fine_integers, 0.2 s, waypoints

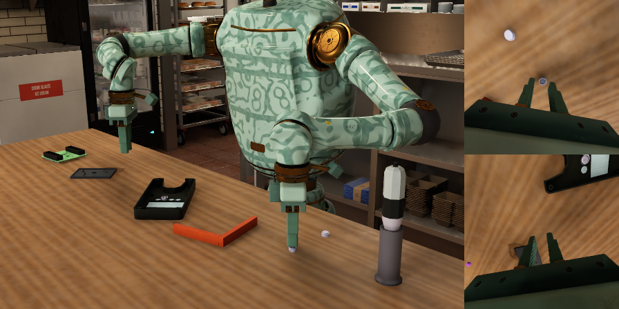R 490 -155 862, 0 0 -100, 70 71 0, 22. L 458 428 790, 0 0 -100, 70 72 0, 28. Base. Camera 1209 1150 1266, -61 -74 -28, -76 64 -2
48952,-15486,86185,11935,29056,-52,2189,45845,42811,79036,-11840,-29067,-59,2788,0,0,0

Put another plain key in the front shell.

48953,-15487,86183,11936,29057,-62,2189,45914,43062,78117,-11837,-29065,-51,2788,-6,-6,-3
